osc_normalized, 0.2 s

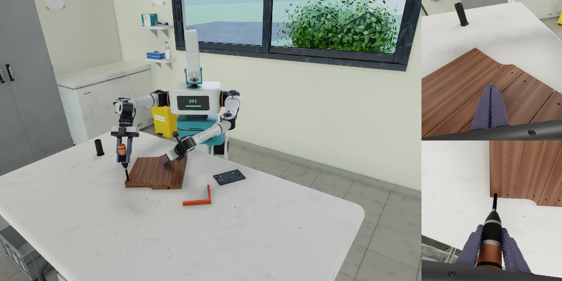R 703 -250 162, 53 -1 -85, 1 100 0, 36. L 502 -110 47, -39 -67 -63, -86 51 0, 2. Base. Camera 1914 384 875, -89 -14 -44, -14 99 -4

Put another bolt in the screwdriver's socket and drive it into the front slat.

[-0.038, 0.030, 0.150, 0.000, 0.001, 0.014, 1.00, 0.000, 0.000, 0.009, 0.000, 0.000, 0.000, 1.00, 0.000, 0.000, 0.000]
